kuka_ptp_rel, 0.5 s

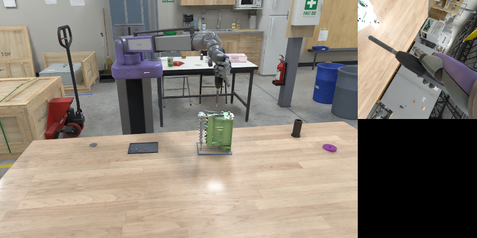R joints -35 96 273 -46 -48 -30, 859 399 385, 68 -61 -42, 60 78 -17, 0, tips 65 96 79, 21 45 90, 5 37 84, -11 33 79, -28 42 74. Torso joints 679. Base. Camera 1833 150 659, -90 9 -42, 11 99 -1

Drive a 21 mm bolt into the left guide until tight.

PTP_REL {A1 -0.10, A2 -0.67, A3 0.0, A4 0.18, A5 0.36, A6 0.02}
